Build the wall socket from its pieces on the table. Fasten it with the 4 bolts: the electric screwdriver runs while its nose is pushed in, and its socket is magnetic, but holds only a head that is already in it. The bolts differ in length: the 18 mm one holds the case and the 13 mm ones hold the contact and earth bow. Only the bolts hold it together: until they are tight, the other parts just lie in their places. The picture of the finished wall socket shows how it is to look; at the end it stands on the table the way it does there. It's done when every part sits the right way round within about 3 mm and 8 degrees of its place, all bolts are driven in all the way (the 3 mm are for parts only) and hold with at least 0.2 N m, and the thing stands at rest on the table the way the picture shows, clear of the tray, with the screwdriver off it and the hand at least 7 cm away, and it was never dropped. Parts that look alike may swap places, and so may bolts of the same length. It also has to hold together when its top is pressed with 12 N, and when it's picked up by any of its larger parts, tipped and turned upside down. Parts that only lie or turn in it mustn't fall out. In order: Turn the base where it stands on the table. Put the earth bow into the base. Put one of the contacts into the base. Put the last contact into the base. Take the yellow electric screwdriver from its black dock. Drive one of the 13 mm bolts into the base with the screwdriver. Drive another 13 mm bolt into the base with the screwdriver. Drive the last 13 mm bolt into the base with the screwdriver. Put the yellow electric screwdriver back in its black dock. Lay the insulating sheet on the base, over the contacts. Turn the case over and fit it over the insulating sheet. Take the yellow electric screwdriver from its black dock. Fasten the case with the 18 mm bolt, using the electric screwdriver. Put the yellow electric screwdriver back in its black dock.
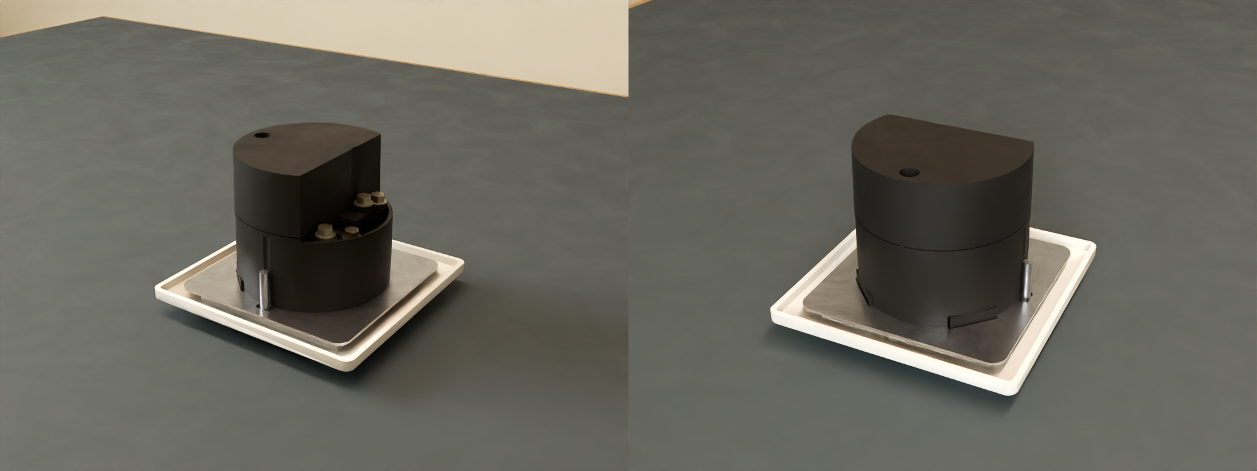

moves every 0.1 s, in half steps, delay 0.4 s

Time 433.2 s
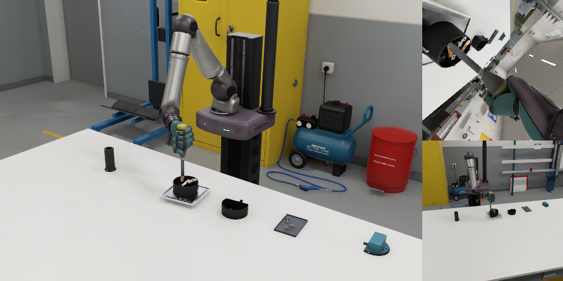C523 R472669636470507405594516471000t536563603i519534573m505534574r491528569l480528569e476577727

R502506504
hold
R502506504
Rm500509476
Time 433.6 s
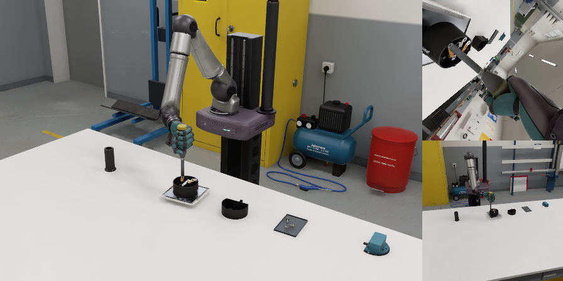C523 R472669636470507405594516471000t536563603i519534573m506534574r491528569l480528569e476578726

hold
R502506504
hold
hold
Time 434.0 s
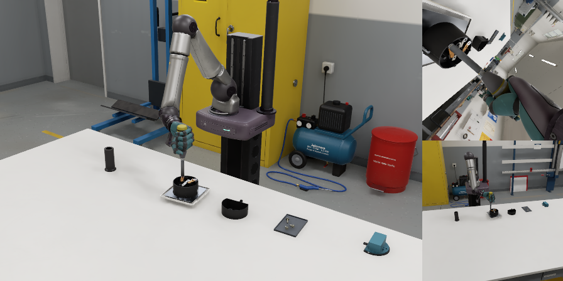C523 R472670636470507405594516471000t536563603i520534573m506534574r491528569l480528569e476578726

hold
R502506504
Ri501508480
Rr498515483
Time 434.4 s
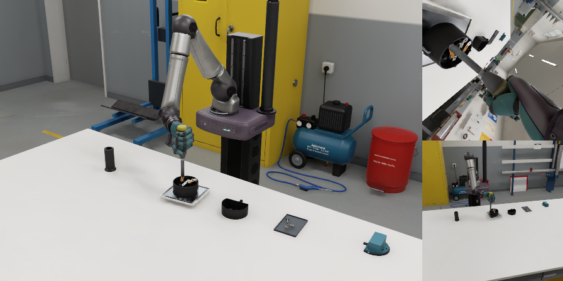C523 R472670636470507405594516471000t536563603i520534573m506534574r491528569l480528569e476578726

hold
R500506506t499511493
Rl498513477
Rm500509476
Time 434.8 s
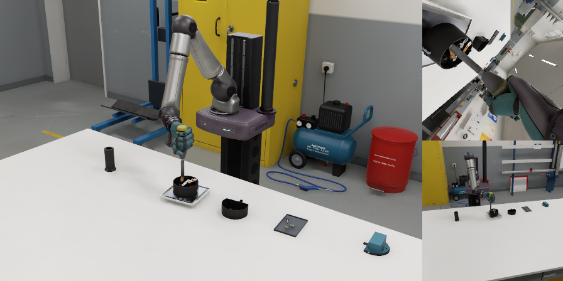C523 R472670636470507405594516471000t536563603i520535573m506534574r491528569l480528569e476578726

R502506504
hold
hold
hold
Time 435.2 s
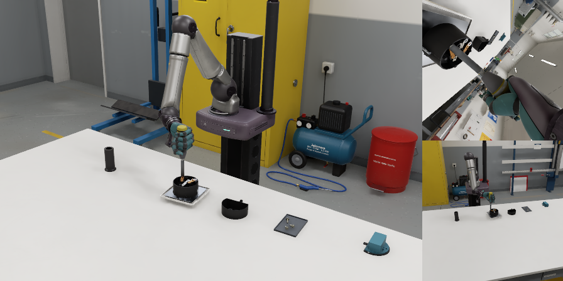C523 R472670636470507405594516471000t536563603i519534573m505534574r491528569l480528569e476578726

Rt498511494
Re519504471
R502504504e519502471
R502502504r498514482
R502500504
R502496504
R500490506t497512492
R502486504
R502482504i502508480
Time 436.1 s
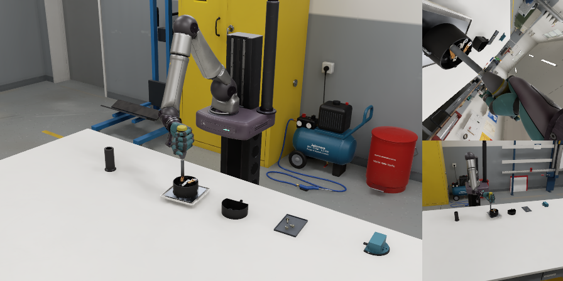C523 R472670636470508405595516471000t536562604i519534573m505534574r491528569l480528569e478578724

R502476504
R502474504
R500480503
R500488503
